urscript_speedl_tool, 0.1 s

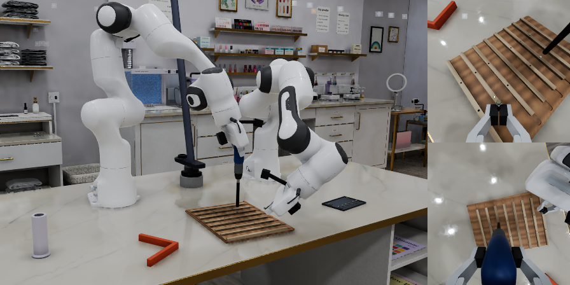R 88 279 1426, 33 94 9, 25 1 -97, 34. L 178 436 1297, -70 69 18, 23 -2 97, 2. Camera 509, 0 17 98, 100 -1 0

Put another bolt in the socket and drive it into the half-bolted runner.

speedl(in_tool([0.020, 0.007, -0.038, 0.03, 0.04, -0.27]), a=5) # right
rq_move(254) # right
speedl(in_tool([0.010, 0.155, -0.032, 0.35, 0.20, -0.37]), a=5) # left
rq_move(245) # left
